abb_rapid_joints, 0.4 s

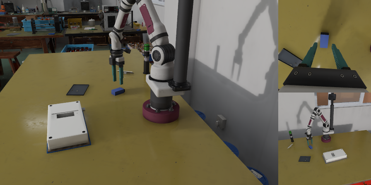R joints 60 26 124 -9 35 -97, 159 -281 836, 0 0 -100, -47 89 0, 51. Camera 314 918 1303, -20 -89 -41, -97 22 0
MoveAbsJ [60.5,26.0,123.9,-9.1,35.4,-97.0], vmax, fine, tool0;
g_MoveTo 50.8;

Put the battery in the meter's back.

MoveAbsJ [60.5,26.3,124.2,-8.3,34.1,-97.2], vmax, fine, tool0;
